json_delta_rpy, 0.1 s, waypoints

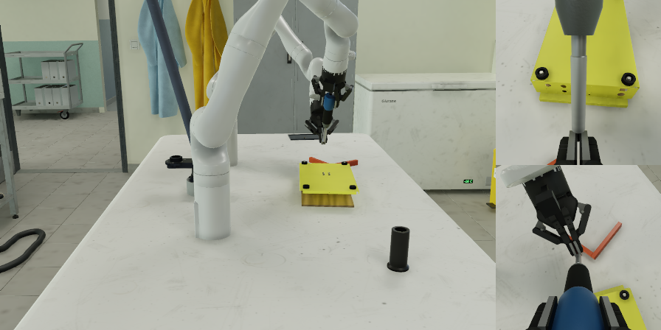R 418 106 1039, 0 57 -82, 92 -32 -22, 37. L 418 242 881, 0 -71 -71, -100 0 0, 2. Camera 166 -1569 1303, -1 96 -28, 100 1 -1

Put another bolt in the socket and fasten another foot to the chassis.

{"right": {"position": {"x": 0.6, "y": -0.1, "z": 0.4}, "rotation": {"roll": -0.4, "pitch": -6.4, "yaw": 9.5}, "grip": 0.00}, "left": {"position": {"x": 0.4, "y": -0.2, "z": 0.7}, "rotation": {"roll": -0.2, "pitch": -0.1, "yaw": -0.6}, "grip": 0.00}}
